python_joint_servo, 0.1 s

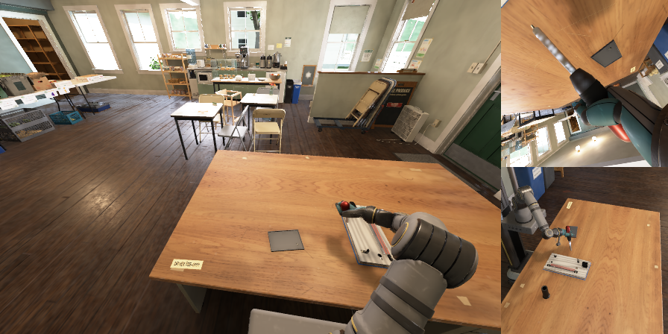R joints 39 42 1 89 76 78 111, 568 -140 191, 94 35 3, -27 78 -56, 0, tips 31 55 85, 17 30 60, 4 29 59. Torso joints 505. Base. Camera 26 169 732, 80 11 -59, 13 -99 0
arm.servo_j([0.674, 0.739, 0.012, 1.558, 1.325, 1.361, 1.930])
arm.gripper.move(0.000)
arm.move_thumb(0.031, 0.055, 0.085)
arm.move_index(0.017, 0.030, 0.060)
arm.move_middle(0.004, 0.029, 0.059)
torso.move(0.505)
base.move(0.000, 0.000, 0.000)

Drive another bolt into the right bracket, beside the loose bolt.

arm.servo_j([0.718, 0.810, 0.036, 1.434, 1.520, 1.271, 2.153])
arm.move_thumb(0.029, 0.062, 0.081)
arm.move_index(0.018, 0.037, 0.045)
arm.move_middle(0.005, 0.039, 0.046)
